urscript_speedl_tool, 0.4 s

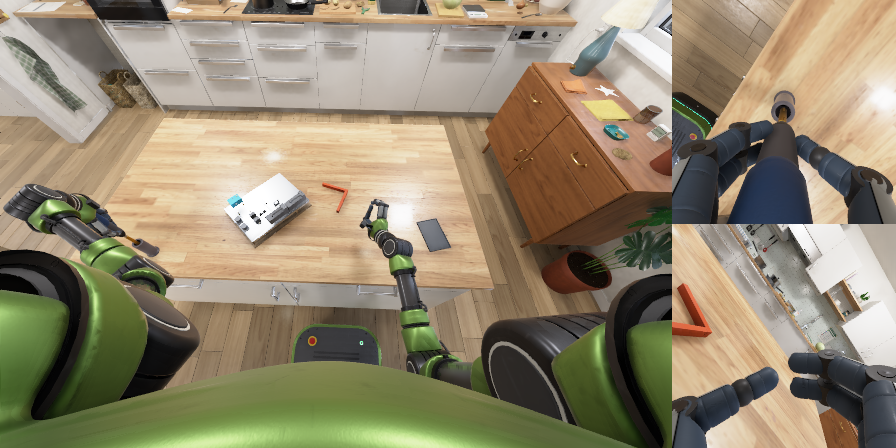R 148 728 514, -8 -2 100, 50 -87 2, 8, tips 0 -13 130, 12 12 130, -12 12 131. L -769 679 371, 0 100 -4, -49 3 87, 19, tips 0 16 144, 12 -18 146, -12 -21 147. Base. Camera 876, 0 87 50, 100 0 0

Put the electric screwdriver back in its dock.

speedl(in_tool([0.000, 0.000, 0.000, 0.00, 0.00, 0.00]), a=5) # right
rq_move(240) # right
set_thumb([0.000, 0.000, 0.000]) # right
set_index([0.000, 0.000, 0.000]) # right
set_middle([0.000, 0.000, 0.000]) # right
speedl(in_tool([-0.002, 0.001, 0.097, 0.00, 0.00, 0.00]), a=5) # left
rq_move(247) # left
set_thumb([0.000, 0.000, 0.000]) # left
set_index([0.000, 0.000, 0.000]) # left
set_middle([0.000, 0.000, 0.000]) # left
set_base([0.000, 0.000, 0.000])
